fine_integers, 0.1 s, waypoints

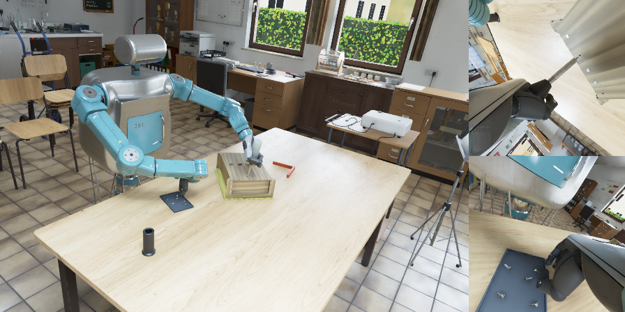R 352 17 22, -21 -14 -97, -76 64 8, 3, tips 17 34 107, 18 60 108, 6 43 74. L 647 236 209, 78 45 -43, -21 84 50, 0, tips 37 -65 102, 20 -34 73, 6 -34 71. Base. Camera 1308 -997 841, -51 76 -40, 80 59 10
35185,1659,2220,12280,-26151,488,302,1737,3379,10664,1806,6015,10773,637,4347,7433,64697,23614,20935,704,20828,6932,0,3696,-6524,10163,1952,-3416,7255,551,-3408,7137,0,0,0

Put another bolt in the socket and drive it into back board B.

35161,1658,2233,12285,-26154,480,276,1741,3385,10664,1834,6026,10839,630,4375,7370,64450,23787,20626,757,20793,6817,0,3412,-7008,9911,2222,-4319,5458,558,-4213,5442,-7,-18,1
